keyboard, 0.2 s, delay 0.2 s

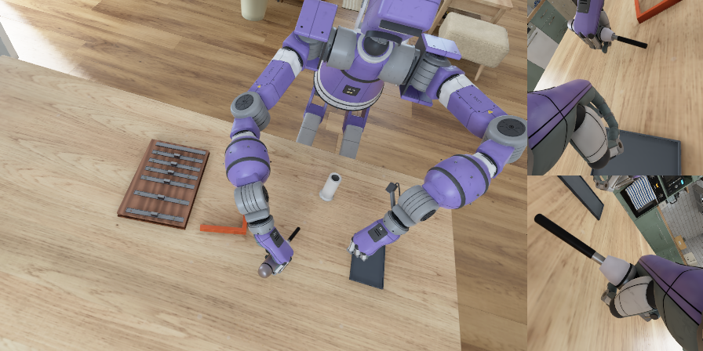R 133 871 323, -13 93 -33, 86 -7 -51, 0, tips 35 64 102, 20 38 68, 5 37 67, -9 34 62. L 383 849 380, 16 99 -2, 90 -14 41, 0, tips 17 -39 106, 19 -52 108, 6 -45 62, -10 -44 56. Base. Camera 902, 11 81 58, 99 -13 0

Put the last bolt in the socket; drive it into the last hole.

L> a29 w18 k3 e12 j1
